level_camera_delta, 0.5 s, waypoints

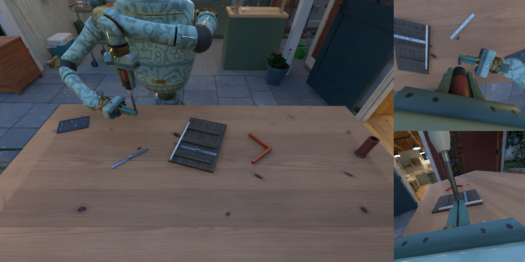R -272 535 674, 96 10 -27, -27 0 -96, 2. L -263 389 669, -1 100 1, -95 -1 31, 32. Base. Camera 690, 1 69 72, 100 -1 0

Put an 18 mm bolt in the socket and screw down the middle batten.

R500500500500500500499 L501500501499432499490
